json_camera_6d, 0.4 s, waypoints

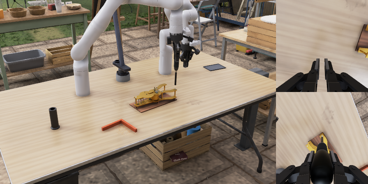R 225 -205 1777, 7 89 44, 2 44 -90, 34. L 312 -185 1991, 1 90 43, -73 30 -61, 11. Camera 876, -1 -90 -44
{"right": {"position": [0.225, -0.205, 1.777], "rotation": [0.997, -0.072, -0.009, 0.024, 0.441, -0.897], "gripper": 0.034}, "left": {"position": [0.312, -0.185, 1.991], "rotation": [0.680, 0.314, -0.662, -0.733, 0.298, -0.612], "gripper": 0.011}}

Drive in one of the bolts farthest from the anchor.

{"right": {"position": [0.229, -0.189, 1.786], "rotation": [0.997, -0.074, -0.010, 0.024, 0.441, -0.897], "gripper": 0.024}, "left": {"position": [0.312, -0.185, 1.991], "rotation": [0.681, 0.314, -0.662, -0.733, 0.299, -0.612], "gripper": 0.011}}
